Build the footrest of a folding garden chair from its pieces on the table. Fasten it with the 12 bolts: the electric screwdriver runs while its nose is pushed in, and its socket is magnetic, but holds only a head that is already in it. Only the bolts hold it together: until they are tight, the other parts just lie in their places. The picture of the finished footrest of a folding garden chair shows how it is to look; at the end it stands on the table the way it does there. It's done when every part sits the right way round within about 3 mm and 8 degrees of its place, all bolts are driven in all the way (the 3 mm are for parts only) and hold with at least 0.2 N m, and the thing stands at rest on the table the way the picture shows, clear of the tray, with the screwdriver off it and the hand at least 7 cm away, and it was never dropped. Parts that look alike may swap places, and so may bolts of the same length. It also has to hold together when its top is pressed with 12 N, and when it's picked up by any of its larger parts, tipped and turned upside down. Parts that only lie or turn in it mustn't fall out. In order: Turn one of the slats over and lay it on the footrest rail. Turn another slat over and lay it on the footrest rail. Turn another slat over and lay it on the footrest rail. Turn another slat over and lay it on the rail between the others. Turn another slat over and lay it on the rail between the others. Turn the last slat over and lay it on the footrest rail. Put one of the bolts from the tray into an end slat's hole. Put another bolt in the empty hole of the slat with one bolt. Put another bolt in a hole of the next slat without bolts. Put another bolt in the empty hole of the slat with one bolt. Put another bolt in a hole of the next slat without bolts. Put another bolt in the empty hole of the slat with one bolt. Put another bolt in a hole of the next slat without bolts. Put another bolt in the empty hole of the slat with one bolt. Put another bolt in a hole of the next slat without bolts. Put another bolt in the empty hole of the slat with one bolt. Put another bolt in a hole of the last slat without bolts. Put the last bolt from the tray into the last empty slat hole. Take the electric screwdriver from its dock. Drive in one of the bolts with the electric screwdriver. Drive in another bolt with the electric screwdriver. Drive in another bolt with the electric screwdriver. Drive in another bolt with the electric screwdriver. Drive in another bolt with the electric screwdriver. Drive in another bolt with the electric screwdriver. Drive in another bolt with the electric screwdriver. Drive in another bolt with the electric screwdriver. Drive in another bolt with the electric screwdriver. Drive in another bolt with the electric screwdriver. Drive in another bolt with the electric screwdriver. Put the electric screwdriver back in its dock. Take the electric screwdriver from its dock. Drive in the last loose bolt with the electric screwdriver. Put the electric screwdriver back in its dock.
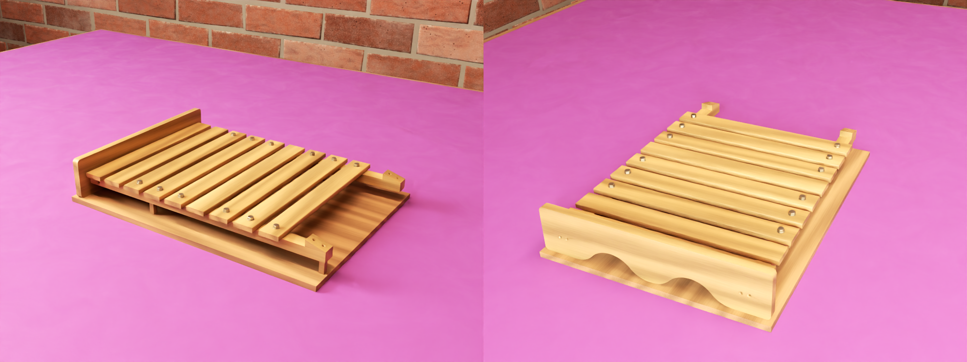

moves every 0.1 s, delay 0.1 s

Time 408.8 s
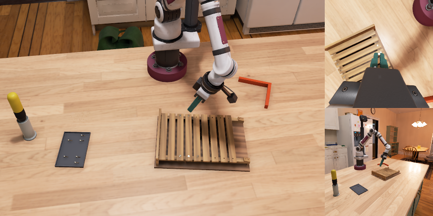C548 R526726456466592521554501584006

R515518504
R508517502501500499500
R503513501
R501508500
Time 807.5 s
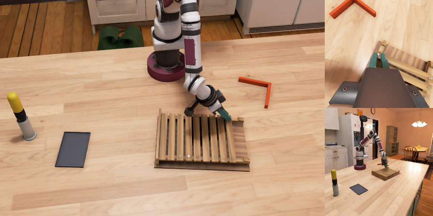C548 R559738456556581517530500405011

R499493500
R498491499
R498491499
R498492499
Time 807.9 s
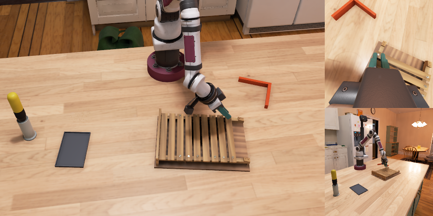C548 R559735456555581517530499405011

hold
R499499500
hold
hold
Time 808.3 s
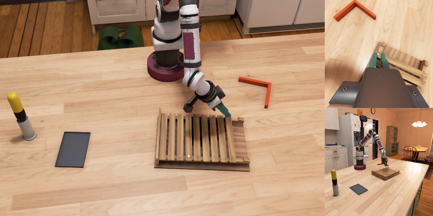C548 R558733456556581517530500405011

hold
hold
hold
hold
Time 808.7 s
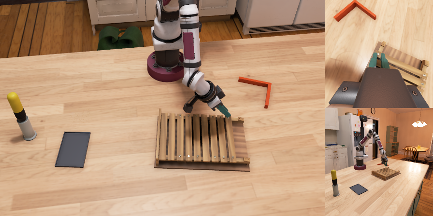C548 R558733456556581517530500405011

hold
hold
hold
hold
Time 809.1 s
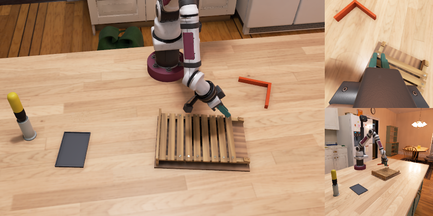C548 R558733456556581517530500405011

hold
hold
hold
hold
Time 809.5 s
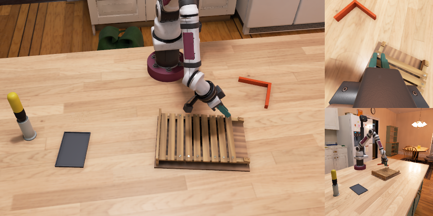C548 R558733456556581517530500405011

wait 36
R500499500
R500495500
R498490500
R494483499500502500500
R488479498501503500540
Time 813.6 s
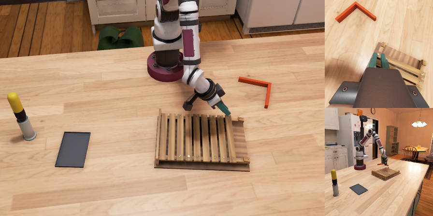C548 R557729456556581517529500404011

R480478498501505501540
R472479497501509501540
R465480495502513501540
R460482494502515501528
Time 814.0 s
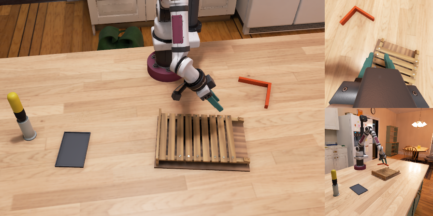C548 R547720455557582511518501402040

R460486495503517502500
R461488496503518502500
R461489495502518502500
R461490495502518502500
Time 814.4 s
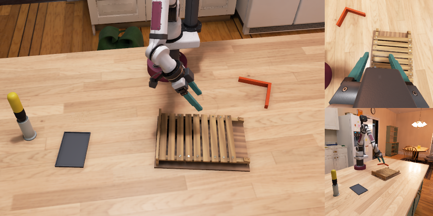C548 R530713453557582499492504400060

R461491495503518502500
R461492496503518502500
R460493496503518503500
R460494496503518503500
